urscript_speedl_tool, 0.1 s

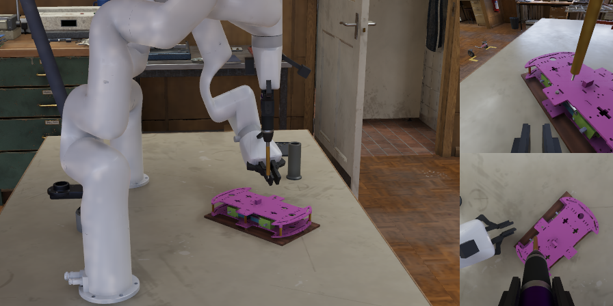R 93 409 1695, 2 100 3, 2 3 -100, 31. L 114 634 1788, 32 42 -85, -93 0 -36, 12. Camera 709, 0 30 95, 100 0 0

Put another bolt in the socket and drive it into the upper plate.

speedl(in_tool([-0.116, 0.176, -0.001, 0.11, 0.09, 0.08]), a=5) # right
rq_move(200) # right
speedl(in_tool([0.118, 0.097, -0.044, -0.29, -0.45, 0.28]), a=5) # left
rq_move(221) # left
